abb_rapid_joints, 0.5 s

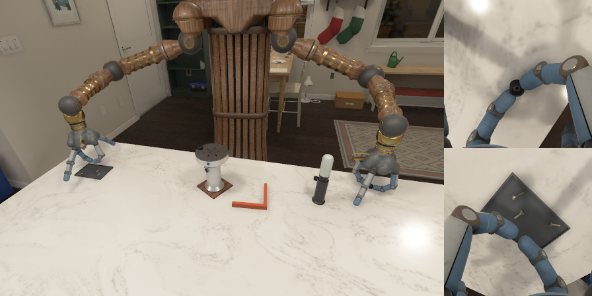R joints 79 74 -93 91 74 -87 109, 618 -603 819, 0 0 -100, -11 -99 0, 8, tips 0 -14 163, 145 0 158, 0 14 162, -146 0 157. L joints 87 69 -98 95 69 -85 64, 557 616 760, 0 0 -100, -59 -81 0, 16, tips 0 17 163, 139 0 163, 0 -18 162, -133 0 168. Torso joints 283. Base. Camera 1384 189 1434, -83 -18 -53, -19 98 -5
T_ROB_R: MoveAbsJ [78.8,74.3,-93.4,90.5,74.3,-86.6,109.1], vmax, fine, tool0;
T_ROB_R: g_MoveTo 8.2;
T_ROB_R: Set_thumb [0.0,-13.9,163.1];
T_ROB_R: Set_index [145.4,0.0,157.9];
T_ROB_R: Set_middle [-0.3,14.0,162.5];
T_ROB_R: Set_ring [-145.7,0.0,157.3];
T_ROB_L: MoveAbsJ [86.7,69.3,-97.6,95.1,68.7,-84.7,64.5], vmax, fine, tool0;
T_ROB_L: g_MoveTo 16.0;
T_ROB_L: Set_thumb [0.0,17.2,162.8];
T_ROB_L: Set_index [139.4,-0.1,163.4];
T_ROB_L: Set_middle [-0.2,-18.4,162.5];
T_ROB_L: Set_ring [-132.9,-0.1,168.3];
Set_torso [282.8];
Set_base [0.0,0.0,0.0];

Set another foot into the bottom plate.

T_ROB_R: g_MoveTo 8.4;
T_ROB_R: Set_thumb [0.0,-14.3,162.3];
T_ROB_R: Set_index [145.8,0.0,157.6];
T_ROB_R: Set_middle [-0.3,14.3,162.7];
T_ROB_R: Set_ring [-145.8,0.0,157.3];
T_ROB_L: MoveAbsJ [86.9,70.1,-96.6,96.2,69.5,-86.0,65.0], vmax, fine, tool0;
T_ROB_L: g_MoveTo 1.5;
T_ROB_L: Set_thumb [0.0,15.5,162.1];
T_ROB_L: Set_index [137.9,0.0,164.8];
T_ROB_L: Set_middle [-0.2,-15.4,160.5];
T_ROB_L: Set_ring [-137.9,-0.1,164.2];
Set_base [0.1,0.1,0.0];
